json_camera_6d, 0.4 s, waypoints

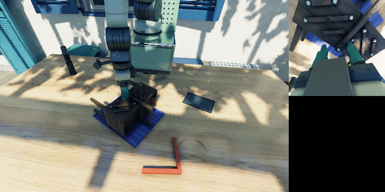R -84 -15 580, -1 75 66, 19 65 -73, 55. Camera 502, 1 -75 -66
{"arm": {"position": [-0.084, -0.015, 0.580], "rotation": [0.981, -0.119, 0.155, 0.195, 0.652, -0.733], "gripper": 0.055}}

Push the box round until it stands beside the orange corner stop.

{"arm": {"position": [-0.083, -0.011, 0.586], "rotation": [0.981, -0.120, 0.154, 0.195, 0.668, -0.718], "gripper": 0.056}}
